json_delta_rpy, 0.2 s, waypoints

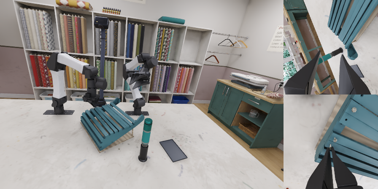R 154 -22 113, 11 -3 -99, 34 94 1, 6. L 193 223 289, 68 -40 -62, -38 53 -76, 44. Camera 990 135 556, -91 18 -37, 15 98 11

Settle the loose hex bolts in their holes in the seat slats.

{"right": {"position": {"x": -0.3, "y": -0.5, "z": -1.0}, "rotation": {"roll": -0.4, "pitch": 0.2, "yaw": 0.0}, "grip": 0.00}, "left": {"position": {"x": -0.1, "y": 0.0, "z": -0.9}, "rotation": {"roll": -0.1, "pitch": 0.5, "yaw": 0.4}}}
